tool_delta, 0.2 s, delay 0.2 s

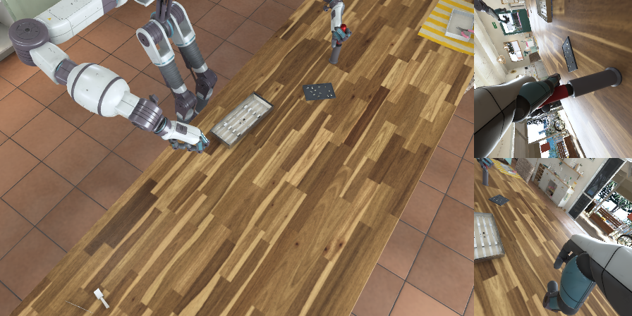R -168 1185 745, 0 100 0, 100 0 -8, 17, tips 25 32 133, 26 85 135, 9 55 93. L 565 1300 1460, 79 41 -46, 52 -3 86, 0, tips 81 -119 98, 32 -66 107, 7 -63 99. Base. Camera 1469, 0 86 51, 100 0 0

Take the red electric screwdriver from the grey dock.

R500500500t500500500i500500500m500499500 L484500491500501500500t502502501i500505493m500503493 B500500500
